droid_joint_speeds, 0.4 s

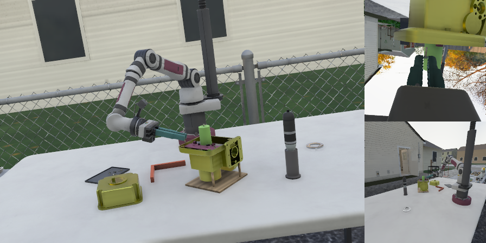R joints 34 60 77 35 107 8, 484 -55 926, 33 91 -26, -94 34 1, 6. Camera 1689 -28 1258, -97 -2 -23, 2 99 -14

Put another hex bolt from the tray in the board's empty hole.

[0.01, 0.10, -0.05, 0.00, 0.08, -0.06, 1.00]
